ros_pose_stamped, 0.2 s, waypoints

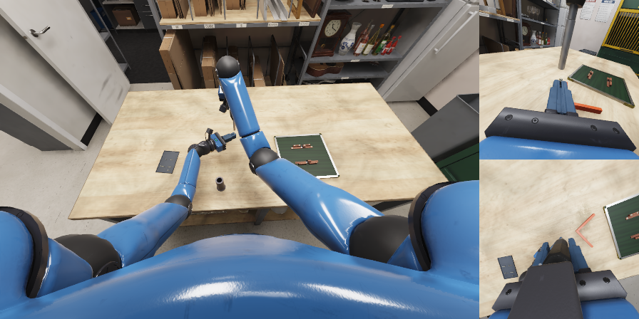R 681 -7 319, 34 -6 -94, -17 -99 0, 37. L 668 -1 128, 50 -86 -11, -87 -50 0, 2. Base. Camera 98 -4 815, 52 -3 -86, -6 -100 0
right_pose: {position: {x: 0.6812, y: -0.0069, z: 0.3190}, orientation: {x: 0.981, y: -0.083, z: 0.172, w: 0.014}}
right_gripper: {position: 0.0373}
left_pose: {position: {x: 0.6681, y: -0.0006, z: 0.1279}, orientation: {x: 0.646, y: -0.372, z: 0.577, w: 0.333}}
left_gripper: {position: 0.0017}
base: {forward: 0.0000, left: 0.0000, turn_left: 0.000}

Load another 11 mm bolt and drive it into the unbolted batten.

right_pose: {position: {x: 0.6816, y: -0.0069, z: 0.3317}, orientation: {x: 0.982, y: -0.083, z: 0.171, w: 0.013}}
right_gripper: {position: 0.0272}
left_pose: {position: {x: 0.6680, y: -0.0006, z: 0.1396}, orientation: {x: 0.646, y: -0.372, z: 0.577, w: 0.333}}
left_gripper: {position: 0.0000}
base: {forward: 0.0000, left: -0.0001, turn_left: 0.000}
